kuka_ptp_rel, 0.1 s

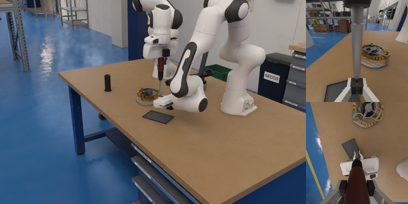R joints 13 33 51 91 -27 69 -21, 459 177 295, 0 0 -100, -100 0 0, 35. L joints -15 25 12 146 94 74 9, 457 191 101, 17 -97 -18, -98 -17 0, 1. Camera 1313 1358 713, -52 -76 -40, -83 56 2

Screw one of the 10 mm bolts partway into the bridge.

R: GRIP(25.4)
L: GRIP(0.0)
